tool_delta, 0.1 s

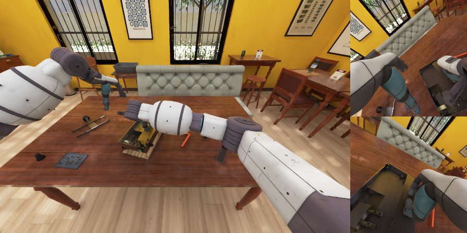R -161 524 557, 1 100 3, 32 -3 95, 3, tips 24 41 133, 28 72 136, 9 56 79. L -330 327 562, 0 100 0, -26 0 -97, 119, tips 21 14 152, 30 -130 154, 6 -130 154. Base. Head 0 38. Camera 660, 0 62 79, 100 0 0

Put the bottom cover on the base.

R501499508500500501497t502509496i501492496m500500500 L500500499500500500500 B500500500 E499501
